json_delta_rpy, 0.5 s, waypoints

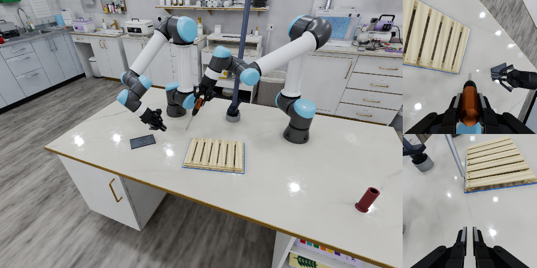R 390 -326 103, -31 55 -78, 95 22 -22, 10. L 301 -118 269, 22 -36 -91, 45 -79 42, 29. Camera 1223 292 805, -73 -32 -60, -39 92 -3

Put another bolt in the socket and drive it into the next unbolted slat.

{"right": {"position": {"x": 27.3, "y": -98.7, "z": -25.0}, "rotation": {"roll": -28.9, "pitch": -6.1, "yaw": -35.3}}, "left": {"position": {"x": -4.1, "y": 88.5, "z": -16.4}, "rotation": {"roll": 16.9, "pitch": 9.2, "yaw": 1.3}, "grip": 0.12}}
